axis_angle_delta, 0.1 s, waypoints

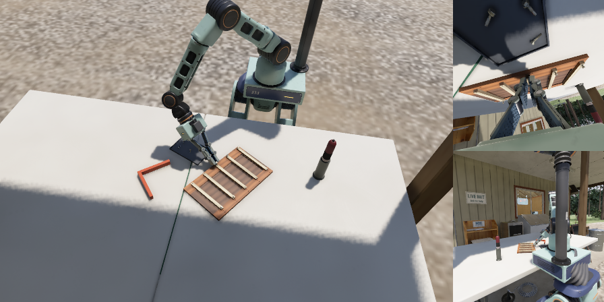R 466 -178 40, 36 62 -70, -85 53 4, 7. Base. Camera 1290 -49 1035, -66 -6 -75, -15 99 5

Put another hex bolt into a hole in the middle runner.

position: 0.0 0.0 -0.3; rotation: -0.62 0.45 -0.64 0.4; gripper: 0.6
base: 0.0 0.0 0.0
